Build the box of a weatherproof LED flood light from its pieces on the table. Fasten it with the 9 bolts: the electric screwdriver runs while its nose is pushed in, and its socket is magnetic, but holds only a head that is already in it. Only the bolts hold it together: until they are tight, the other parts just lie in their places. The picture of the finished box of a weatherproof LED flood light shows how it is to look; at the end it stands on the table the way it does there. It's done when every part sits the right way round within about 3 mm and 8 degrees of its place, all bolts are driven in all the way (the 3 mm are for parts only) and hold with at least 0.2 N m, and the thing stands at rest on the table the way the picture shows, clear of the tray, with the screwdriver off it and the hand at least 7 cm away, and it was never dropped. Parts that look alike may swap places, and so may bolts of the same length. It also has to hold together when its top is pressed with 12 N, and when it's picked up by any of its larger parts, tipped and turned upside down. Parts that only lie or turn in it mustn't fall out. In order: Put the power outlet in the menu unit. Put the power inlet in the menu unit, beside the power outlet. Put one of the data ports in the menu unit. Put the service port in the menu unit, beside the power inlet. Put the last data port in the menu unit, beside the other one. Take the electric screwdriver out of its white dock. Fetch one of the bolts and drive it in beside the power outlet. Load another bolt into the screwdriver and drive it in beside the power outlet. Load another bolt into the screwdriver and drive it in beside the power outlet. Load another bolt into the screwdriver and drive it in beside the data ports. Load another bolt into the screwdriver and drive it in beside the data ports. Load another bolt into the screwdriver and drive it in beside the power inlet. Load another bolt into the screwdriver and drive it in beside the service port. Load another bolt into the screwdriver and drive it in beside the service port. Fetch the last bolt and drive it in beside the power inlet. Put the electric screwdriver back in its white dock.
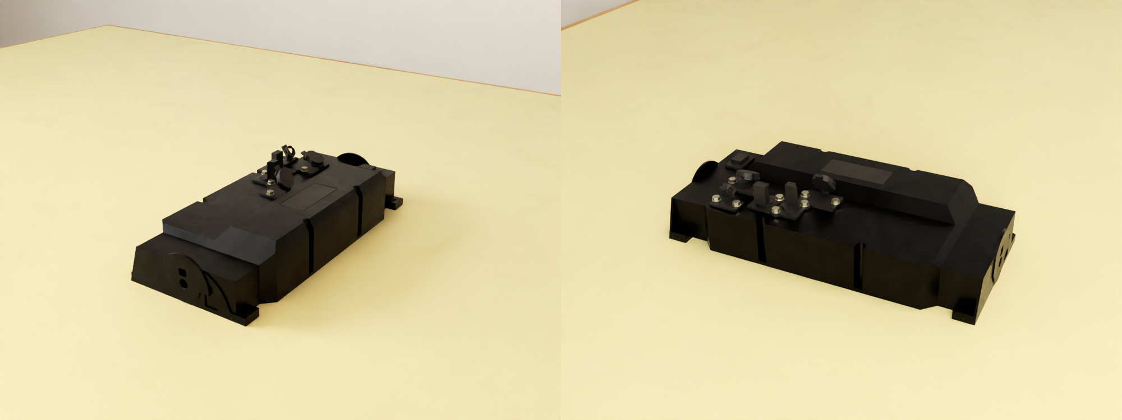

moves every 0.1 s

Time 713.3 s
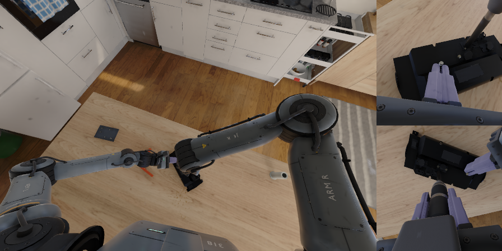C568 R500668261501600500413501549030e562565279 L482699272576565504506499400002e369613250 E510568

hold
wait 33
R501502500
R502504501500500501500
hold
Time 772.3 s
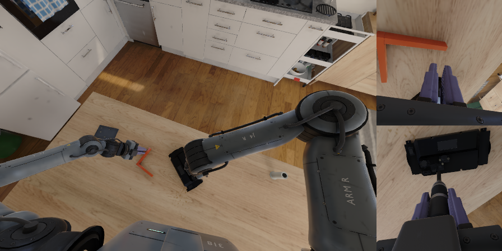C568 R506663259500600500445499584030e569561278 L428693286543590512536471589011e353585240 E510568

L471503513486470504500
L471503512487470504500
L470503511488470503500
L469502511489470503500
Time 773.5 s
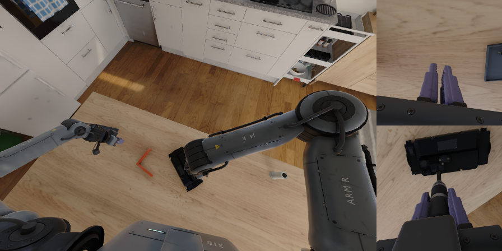C568 R506663259500600500445499584030e569561278 L388697303512599509414506550011e353585242 E510568

L470502513497468504500e502503506
Re499497500 L469503512497468504500
L468503513498468504500
L469503513499468504500
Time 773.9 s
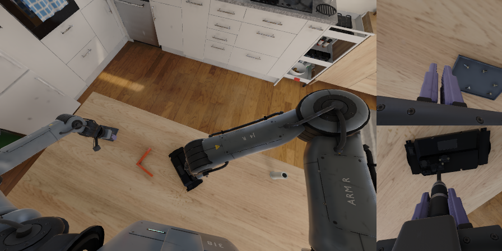C568 R506663259500600501445499584030e569560278 L374698308502600508400501503011e355587244 E510568

R500500500 L470503512500468504500
L470502512500468505500
L471503513501467505500
L472504513502468505500
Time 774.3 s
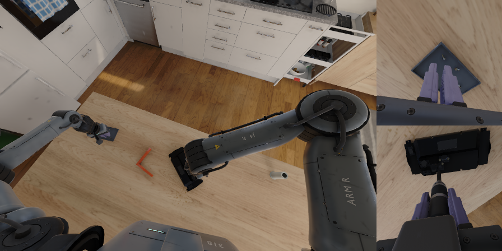C568 R506663259500600500445499584030e569560278 L361699314491599507411495455011e357591247 E510568

L471504512503468505500
L470503512504468505500
L470502513505468505500
L471502512506469505500
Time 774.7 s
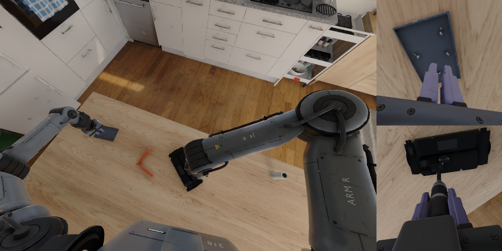C568 R506663259500600500445499584030e569560278 L350700318482598506439493421011e361596251 E510568

L473504511506472504500
L477506509505476504500
L483508507504482503500
L490509504503489502500
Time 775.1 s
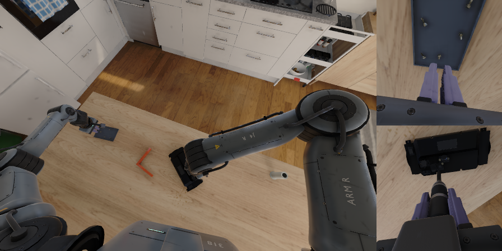C568 R506663259500600500445499584030e569560278 L338703323474596504477498403011e365601255 E510568

L495508502
L498506502500499501500
L500503501
hold
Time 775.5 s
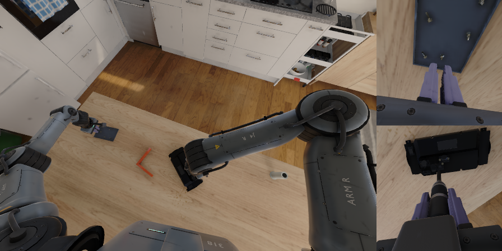C568 R506663260500600500445499584030e569560278 L337706324473596504482499402011e367603257 E510568

hold
hold
hold
hold
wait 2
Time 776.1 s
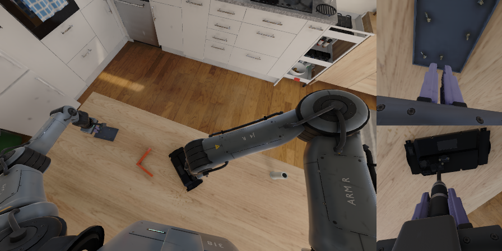C568 R506663259500600500445499584030e569560278 L337706323472596504482499402011e367603257 E510568

hold
hold
hold
hold
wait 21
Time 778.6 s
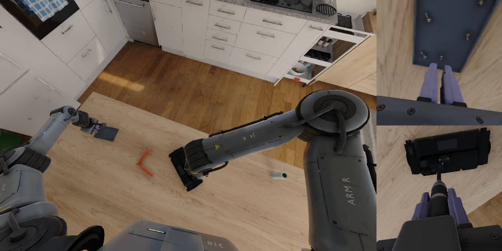C568 R506663259500600500445499584030e569560278 L337706323472596504482499402011e367603257 E510568

hold
hold
hold
hold
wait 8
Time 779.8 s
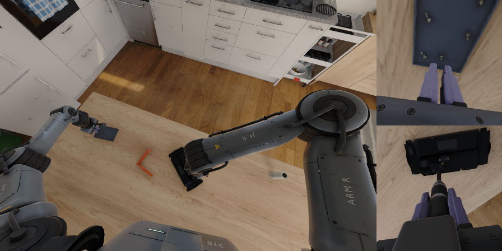C568 R506663259500600500445499584030e569560278 L337706323472596504482499402011e367603257 E510568

hold
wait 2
L500502501500499500500
L499507502501497500500
L499513501500496501500
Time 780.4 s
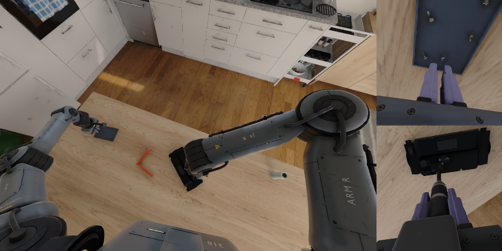C568 R506663259500600500445499584030e569560278 L336708324472596504485499401011e368604257 E510568

L500514498500496501500e509513503
L501508499500497500500
L499503498
hold
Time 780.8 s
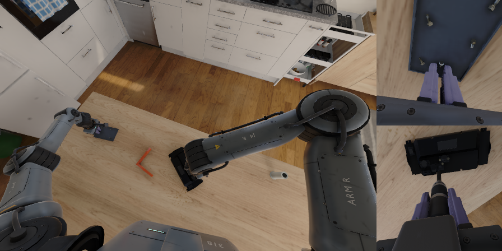C568 R506663259499600500445499584030e569560278 L337711323472596502488499401011e371607259 E510568

hold
hold
hold
hold
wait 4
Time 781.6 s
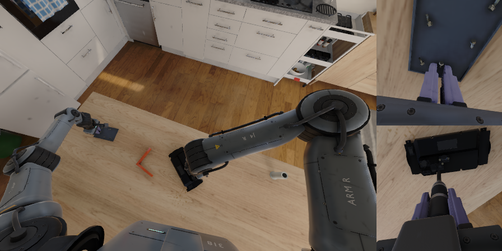C568 R506663259500600500445499584030e569560278 L337711323472596502488499401011e371607258 E510568

hold
hold
hold
hold
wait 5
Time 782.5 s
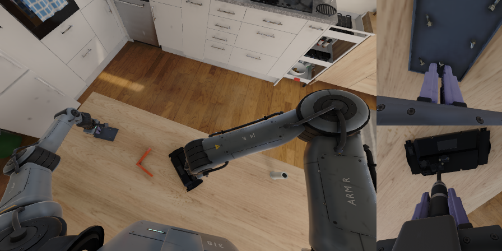C568 R506663259500600500445499584030e569560278 L337711323472596502488499401011e371607259 E510568

hold
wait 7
L501501500500500500497
L501502500500500500497
L500501500500500500504
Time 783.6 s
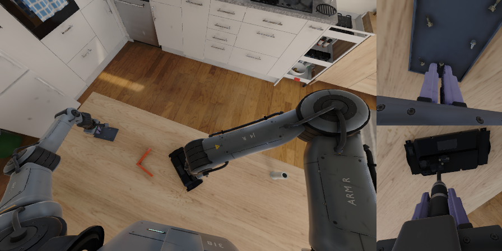C568 R506663259499600500445499584030e569560278 L337711323472596502488499401009e371607258 E510568

hold
L500501499500500500497
hold
hold
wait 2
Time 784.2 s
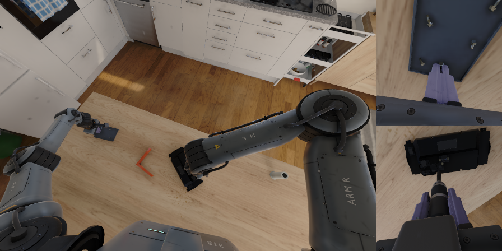C568 R506663259500600500445499584030e569560278 L337711323472596503488499401002e371607258 E510568

L500501500500500500504
hold
hold
hold
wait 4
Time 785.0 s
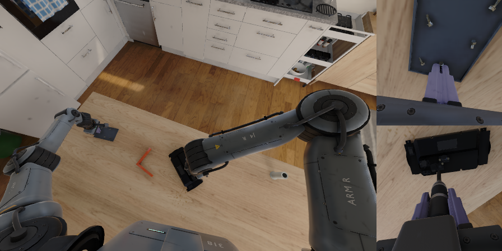C568 R506663259500600500445499584030e569560278 L337711323472596503488499401002e371607258 E510568

hold
hold
hold
hold
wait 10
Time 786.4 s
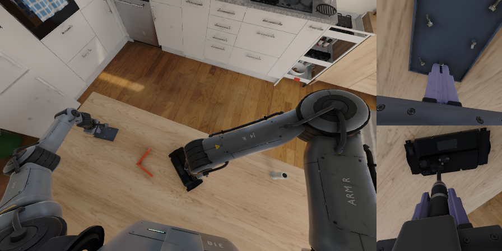C568 R506663259500600500445499584030e569560278 L337711323472596503488499401002e371607258 E510568

hold
hold
hold
hold
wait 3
